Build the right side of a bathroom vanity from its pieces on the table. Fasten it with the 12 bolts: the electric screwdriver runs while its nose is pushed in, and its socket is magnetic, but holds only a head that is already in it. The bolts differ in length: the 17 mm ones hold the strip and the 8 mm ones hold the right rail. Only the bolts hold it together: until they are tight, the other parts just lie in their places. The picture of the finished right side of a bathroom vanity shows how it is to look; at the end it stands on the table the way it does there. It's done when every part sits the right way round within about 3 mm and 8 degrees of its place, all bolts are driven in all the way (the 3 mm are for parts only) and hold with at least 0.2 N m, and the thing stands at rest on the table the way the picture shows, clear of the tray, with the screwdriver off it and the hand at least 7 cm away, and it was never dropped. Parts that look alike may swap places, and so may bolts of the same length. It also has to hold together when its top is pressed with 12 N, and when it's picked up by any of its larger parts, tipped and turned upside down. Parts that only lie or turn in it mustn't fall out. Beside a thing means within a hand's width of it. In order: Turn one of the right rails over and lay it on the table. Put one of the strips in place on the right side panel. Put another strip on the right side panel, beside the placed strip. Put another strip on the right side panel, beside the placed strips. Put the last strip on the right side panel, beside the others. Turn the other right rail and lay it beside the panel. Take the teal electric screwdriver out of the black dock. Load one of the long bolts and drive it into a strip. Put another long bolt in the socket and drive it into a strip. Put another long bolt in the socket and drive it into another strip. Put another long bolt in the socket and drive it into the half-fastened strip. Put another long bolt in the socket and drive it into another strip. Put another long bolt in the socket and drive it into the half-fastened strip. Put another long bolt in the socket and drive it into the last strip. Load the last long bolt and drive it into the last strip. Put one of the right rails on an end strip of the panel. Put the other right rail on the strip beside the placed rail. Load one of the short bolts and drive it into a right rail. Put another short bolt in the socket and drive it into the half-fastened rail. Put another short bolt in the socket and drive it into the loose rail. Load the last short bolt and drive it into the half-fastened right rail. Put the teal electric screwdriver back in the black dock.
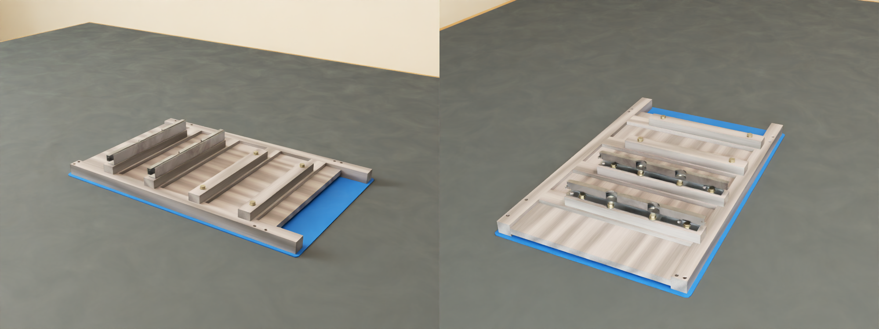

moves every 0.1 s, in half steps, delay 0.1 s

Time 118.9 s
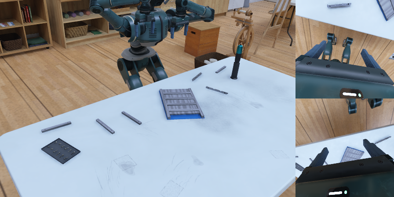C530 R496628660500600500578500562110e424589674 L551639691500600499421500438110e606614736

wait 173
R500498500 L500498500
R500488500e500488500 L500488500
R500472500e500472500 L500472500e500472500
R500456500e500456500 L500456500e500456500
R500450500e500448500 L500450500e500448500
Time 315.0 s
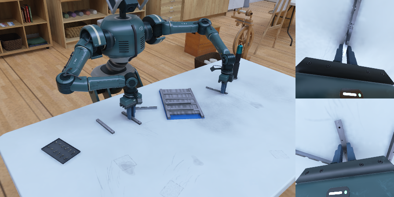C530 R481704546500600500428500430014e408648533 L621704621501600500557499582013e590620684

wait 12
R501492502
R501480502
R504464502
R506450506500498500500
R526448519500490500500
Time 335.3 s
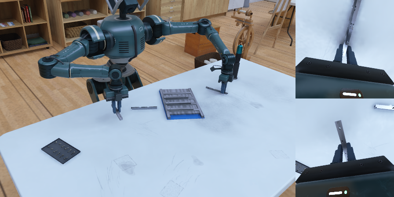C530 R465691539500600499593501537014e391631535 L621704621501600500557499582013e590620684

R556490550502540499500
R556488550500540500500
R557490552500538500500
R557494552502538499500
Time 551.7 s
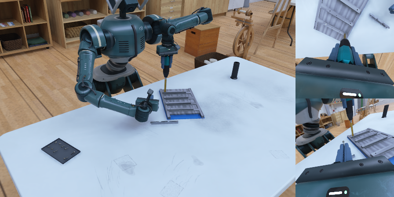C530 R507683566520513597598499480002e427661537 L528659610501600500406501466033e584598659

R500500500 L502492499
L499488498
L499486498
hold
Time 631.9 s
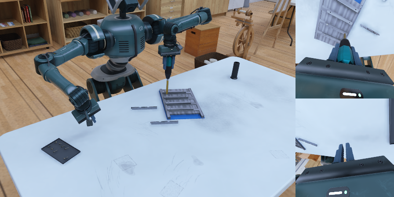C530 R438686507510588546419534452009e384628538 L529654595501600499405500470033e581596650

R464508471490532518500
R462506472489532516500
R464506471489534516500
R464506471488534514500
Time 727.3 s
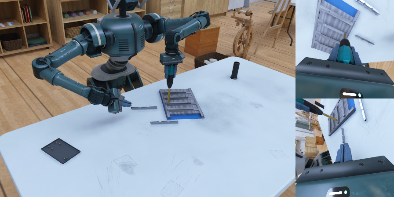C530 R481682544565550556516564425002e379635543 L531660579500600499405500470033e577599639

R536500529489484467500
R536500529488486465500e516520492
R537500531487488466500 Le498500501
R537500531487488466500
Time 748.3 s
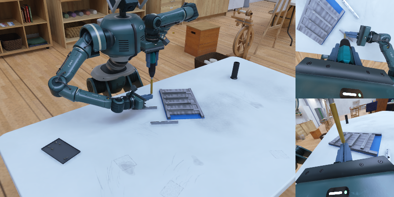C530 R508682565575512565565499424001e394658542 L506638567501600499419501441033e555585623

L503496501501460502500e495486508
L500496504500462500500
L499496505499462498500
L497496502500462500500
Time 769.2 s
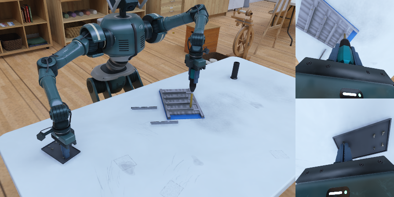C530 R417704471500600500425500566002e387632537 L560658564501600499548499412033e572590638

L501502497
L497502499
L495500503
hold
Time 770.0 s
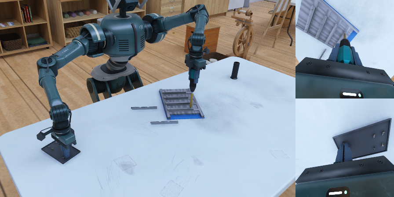C530 R417704471500600500425500566002e387632537 L560658564501600499548499412033e572590638

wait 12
R502498499 L499502498
R503486501 L499504498
R504466502 L500508500
R506448506501496497500 L500510500
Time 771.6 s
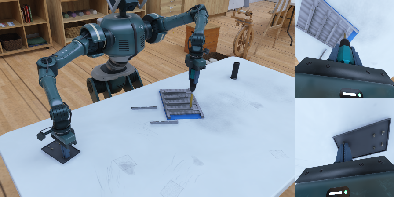C530 R417703471500600500425500566002e387632537 L559658564501600500548499412033e572590638

R514450512504488495500 L500510500
R525466522506478491500
R530482531509470488500
R533488536508466486500 L500508500
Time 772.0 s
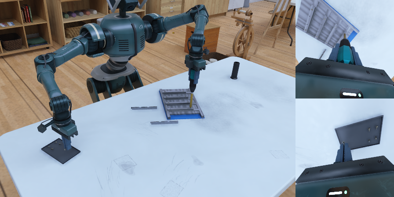C530 R421693474505600503418502557002e384629539 L559658564501600500548499412033e572590637

R537490538508466486500
R537490538510466485500
R537490538509466483500
R537490538506466482500 L500508500
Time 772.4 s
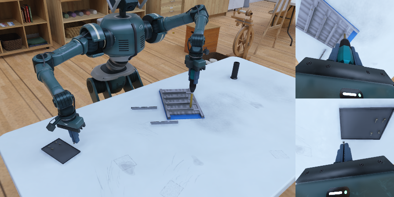C530 R428691482512599510408508538002e382629540 L559659564501600500548499412033e572590637

R538492540505466481500
R536492541505466481500 L500508500
R537492538505468481500
R539492537504468479500
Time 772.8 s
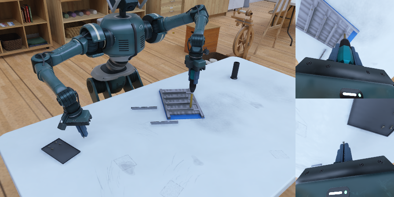C530 R435689490522596518403520514002e380629541 L559659564501600500548499412033e572590637

R539492537502466480500
R539490537501468478500 L500508500
R539490537501468478500
R538492536500470477500 L502508499
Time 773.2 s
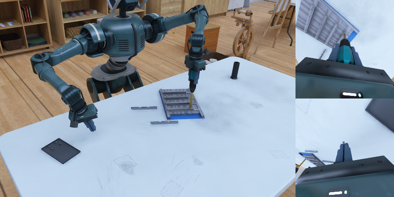C530 R443687498531592526406534491002e379629541 L559659564501600500548499412033e572590637

R536494537500470477500
R536494537499470475500 L500508500
R537494538497470476500
R538494540496470474500 L500508500
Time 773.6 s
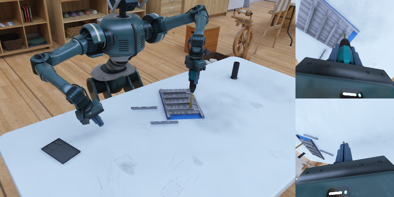C530 R451686506539586533418549470002e379630542 L560659564501600500548499412033e572590637

R538494540496472474500
R539494537496472474500
R541496536495472473500
R536498537495474473500 L500508500
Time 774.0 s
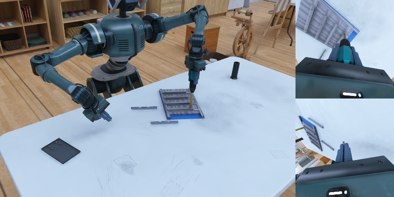C530 R459684515547579540437561452002e378631542 L559659564501600500548499412033e572590637

R536498537494476471500e500500500
R537496538492476472500 L500508500
R537494538492476472500
R535496539491476470500
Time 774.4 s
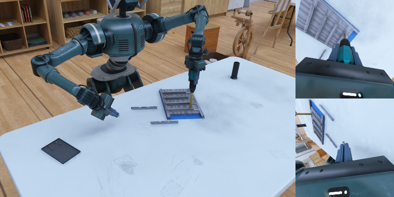C530 R467684523554570546461569439002e379632542 L559659564501600500548499412033e572590637

R536498537491478470500 L500508500
R537498538491478470500
R537496538490478468500
R537496538490480468500
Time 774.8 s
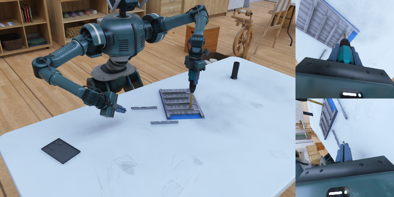C530 R475683531560561552488571430002e380634542 L559659564501600500548499412033e572590637

R536496537490482468500 L500508500
R534498538488482468500
R534500538488482468500 L498508501
R535500535488484468500
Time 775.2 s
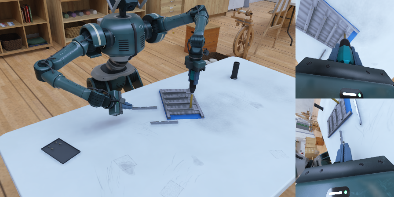C530 R483682539566551556515564425002e382638541 L559660564501600500548499412033e572591637

R536498537489486467500 L500508500
R537500538488486468500
R536500537487486466500e516522495 L500508500
R536498537487488466500
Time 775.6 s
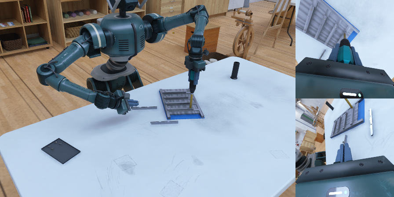C530 R490682547570540560538551422002e384643541 L559660564501600500548499412033e572591637

R535498535487488466500 L500508500
R533500536487490466500
R535500535486492464500
R535500535486492464500
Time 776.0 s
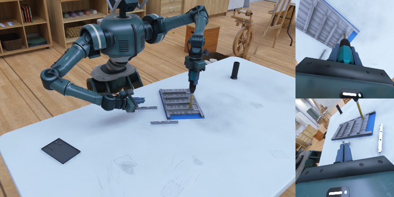C530 R498682555573528563555531422002e388649541 L559660564501600500548499412033e572591637

R534500533486492469500
R530502531488494472500 L500508500
R524502525490496476500
R516502518493498481500
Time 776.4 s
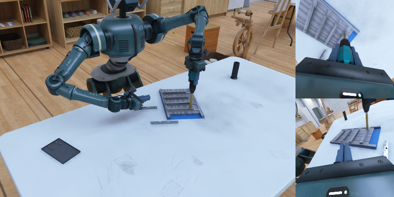C530 R506682563575515565565506424002e393658543 L559660564501600500548499412033e572591637

R511500510496500489500
R506500506497500495500
hold
hold
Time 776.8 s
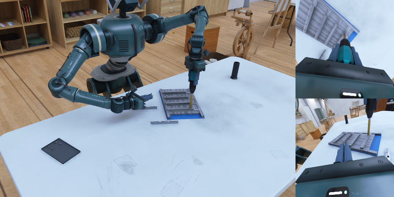C530 R508682565575512565565499424002e394660544 L560660564501600500549499413033e572591637

L500504500
L500500500501494502500
L500498500501492502500
L500498500
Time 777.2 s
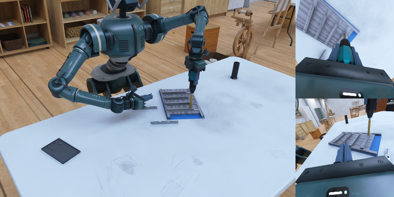C530 R508682565575512565565499424002e394660544 L560660564501600500549499413033e572591637

hold
hold
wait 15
L498498501
hold
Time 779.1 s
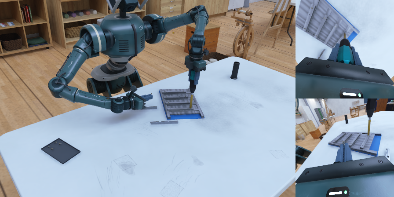C530 R508682565575512565565499424002e394660544 L560659564501600500551500414033e572591637

L500496500
L500494500
L500492500
L500488500
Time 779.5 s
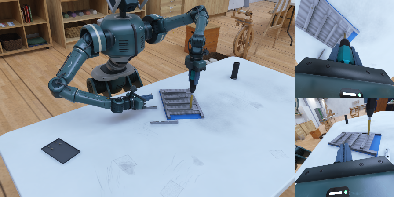C530 R508682565575512565565499424002e394660544 L560659564501600500551500414033e572591637

L500486500
L500490500
hold
hold
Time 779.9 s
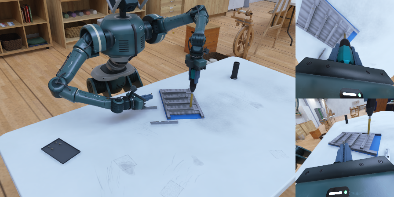C530 R508682565575512565565499424002e394660544 L560658564500600500551500414033e572591638

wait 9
L500494500
L498484501e497486502
L497474502
L491466501
L479462501
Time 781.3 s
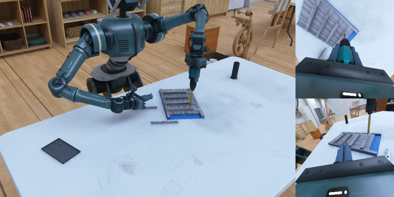C530 R508682565575512565565499424002e394660544 L559655564500600500551500414033e572588638

L452458501
L425456503
L410456503
R500500500 L405456501500498500500
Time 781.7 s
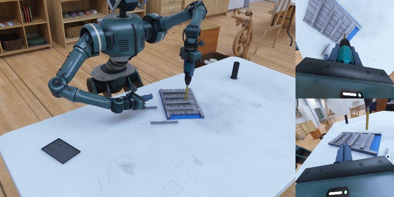C530 R508682565575512565565499424002e394660544 L550647564501600500551500414033e568584637

L403460502e458466485
L403462502
L403466502
L409470504
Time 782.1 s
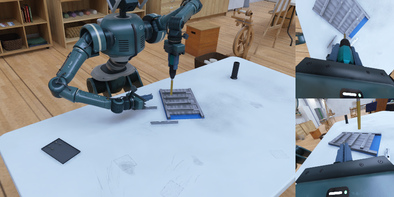C530 R508682565575512565565499424002e394660544 L529639564501600500552500415033e560577634

L419474505
L430480505e462480488
L453492503
L472504500
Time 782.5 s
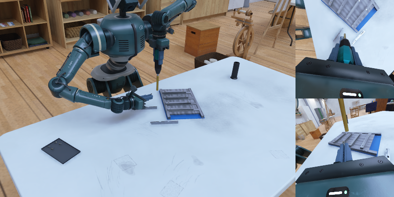C530 R508682565575512565565499424002e394660544 L512634565501600500552500415033e551573630

L490512499
L497514499
L500510500
L500504500
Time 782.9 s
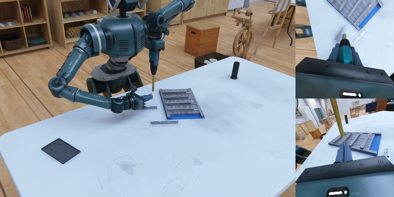C530 R508682565575512565565499424002e394660544 L508636565500600500552500414033e549573629

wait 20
L498498501
hold
hold
L499498498
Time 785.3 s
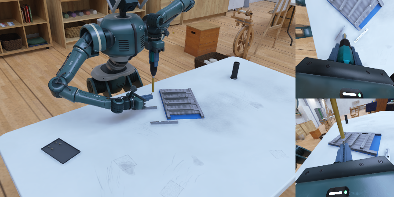C530 R508682565575512565565499424002e394660544 L508637565500600500552500414033e549573628

L496498498
L492500495
L490502495
L491504496
